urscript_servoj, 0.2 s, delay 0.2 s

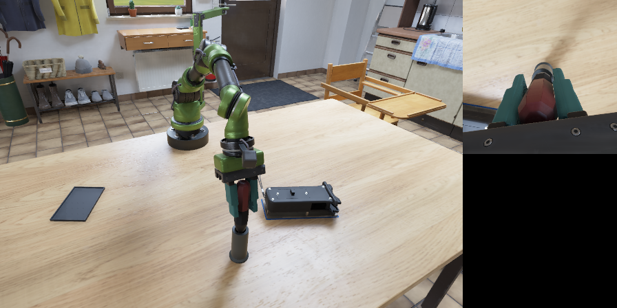R joints 45 50 -23 53 1 74 145, 357 -512 162, 19 -24 -95, -77 -63 0, 34. Camera 453 -982 584, -22 83 -52, 96 28 3
servoj([0.7870, 0.8652, -0.4031, 0.9330, 0.0261, 1.2872, 2.5241])
rq_move(162)

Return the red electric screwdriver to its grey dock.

servoj([0.7854, 0.8726, -0.4004, 0.9511, 0.0396, 1.2579, 2.5287])
rq_move(92)
